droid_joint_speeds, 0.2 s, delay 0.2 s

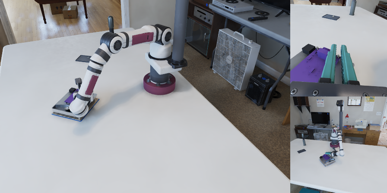R joints -25 74 70 -91 125 -70, 373 -21 73, -28 -93 -25, -96 29 -1, 10. Camera 478 985 721, -30 -75 -59, -93 38 0

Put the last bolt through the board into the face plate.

[0.59, -0.45, 0.57, 0.49, -0.96, 0.73, 0.70]
